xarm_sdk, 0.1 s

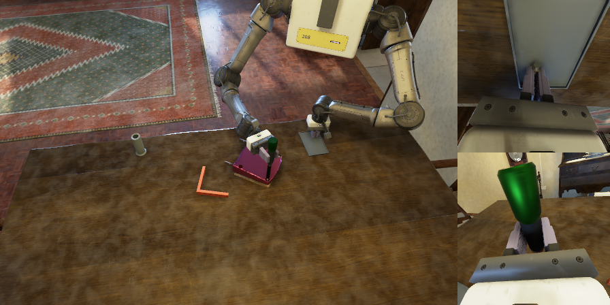R 624 -43 200, 64 77 0, 77 -64 0, 29. L 275 83 15, 1 -1 -100, 39 -92 1, 5. Base. Camera 1345 86 1095, -59 -24 -77, -37 93 -1
right.set_servo_cartesian([624.0, -42.7, 199.7, -108.1, -89.9, -21.3])
right.set_gripper_position(262)
left.set_servo_cartesian([274.9, 83.2, 15.2, 179.6, -0.2, 22.9])
left.set_gripper_position(41)
base.move(0.0, 0.0, 0.0)

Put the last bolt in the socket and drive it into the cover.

right.set_servo_cartesian([624.4, -43.6, 198.7, -24.7, -89.7, -104.6])
right.set_gripper_position(160)
left.set_servo_cartesian([275.1, 83.2, 15.1, 179.6, -0.3, 22.9])
left.set_gripper_position(0)
